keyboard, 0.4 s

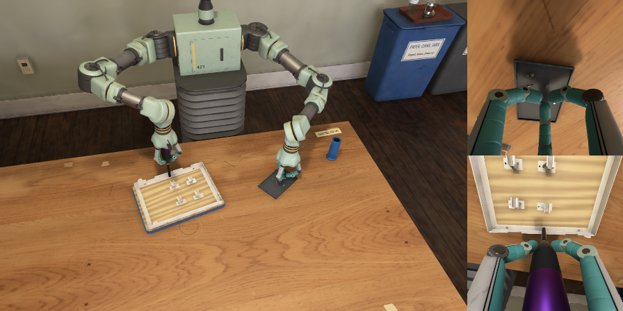R -246 1039 953, -4 100 -1, -100 -4 4, 24, tips 0 -21 144, 17 9 144, -17 9 144. L 226 1137 951, -6 99 -8, 99 5 -9, 11, tips 0 14 133, 12 -7 132, -12 -7 133. Base. Camera 1165, 1 73 68, 100 -2 0

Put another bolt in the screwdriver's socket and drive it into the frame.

R> x15 L> x1
